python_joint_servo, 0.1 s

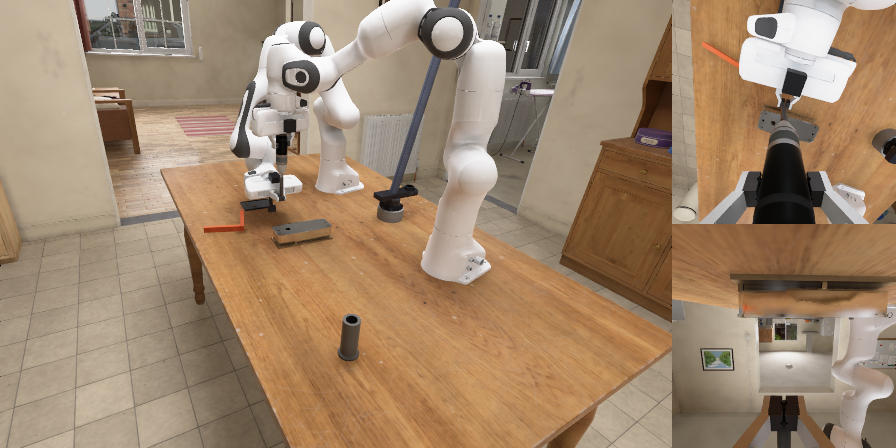R joints 3 21 13 146 101 71 12, 421 -80 117, 0 98 -21, -100 0 0, 3. L joints 35 4 16 117 -2 59 -24, 421 -71 306, 0 1 -100, -97 -25 0, 37. Camera 879 1028 630, -47 -76 -45, -87 50 6
right.servo_j([0.048, 0.370, 0.220, 2.554, 1.759, 1.234, 0.210])
right.gripper.move(0.003)
left.servo_j([0.607, 0.072, 0.273, 2.048, -0.030, 1.032, -0.420])
left.gripper.move(0.037)

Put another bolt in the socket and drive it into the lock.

right.gripper.move(0.018)
left.servo_j([0.607, 0.071, 0.273, 2.049, -0.031, 1.031, -0.420])
left.gripper.move(0.027)
